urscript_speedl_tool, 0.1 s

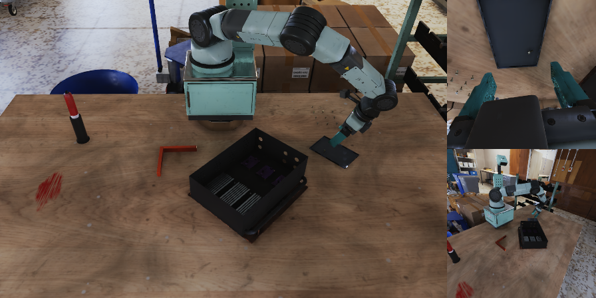R 400 813 961, -35 91 24, -57 0 -82, 85. Camera 897, 0 67 74, 100 0 0

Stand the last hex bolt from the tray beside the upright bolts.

speedl(in_tool([-0.003, 0.010, 0.025, -0.33, -0.25, -0.57]), a=5)
rq_move(39)
